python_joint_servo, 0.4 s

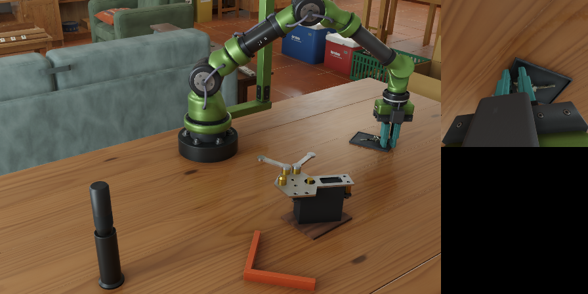R joints -49 48 13 80 -29 62 82, 278 430 19, 0 0 -100, -56 -83 0, 15. Camera 1062 -653 647, -74 49 -46, 55 84 0
arm.servo_j([-0.855, 0.845, 0.220, 1.392, -0.500, 1.082, 1.435])
arm.gripper.move(0.015)

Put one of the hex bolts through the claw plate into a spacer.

arm.servo_j([-0.856, 0.845, 0.219, 1.392, -0.498, 1.082, 1.434])
arm.gripper.move(0.000)
